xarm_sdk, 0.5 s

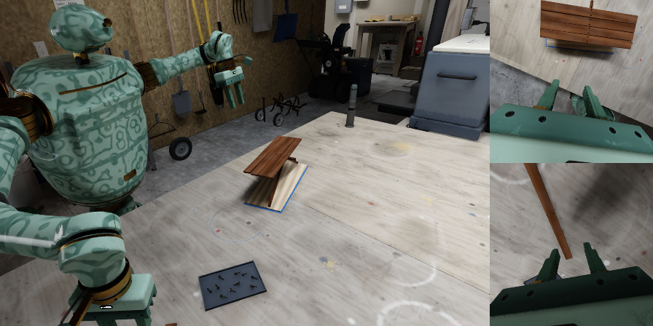R 593 -460 123, 0 0 -100, -92 -40 0, 46. L 455 301 281, 23 -4 -97, -17 -98 0, 46. Base. Camera 913 -636 601, -37 79 -48, 92 39 -6
right.set_servo_cartesian([592.7, -460.0, 122.6, 179.8, -0.2, -66.4])
right.set_gripper_position(356)
left.set_servo_cartesian([455.2, 301.5, 281.2, 179.8, -13.7, -9.9])
left.set_gripper_position(355)
base.move(0.0, 0.0, 0.0)

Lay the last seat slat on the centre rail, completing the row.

right.set_servo_cartesian([593.1, -460.2, 122.1, 179.8, -0.1, -66.4])
left.set_servo_cartesian([455.6, 301.1, 281.0, 179.8, -13.7, -9.9])
base.move(-14.5, -48.1, 6.1)
